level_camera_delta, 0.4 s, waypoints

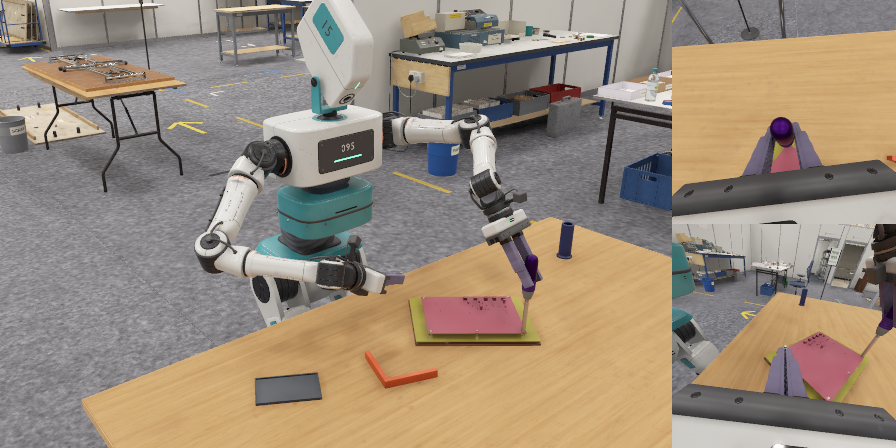R 146 792 1536, 66 38 64, 70 0 -72, 2. L 462 750 1438, 41 81 -42, -71 0 -70, 32. Base. Camera 925, -1 38 92, 100 2 0

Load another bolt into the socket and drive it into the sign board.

R500501499500500500498 L501505499499501499469 B500500500
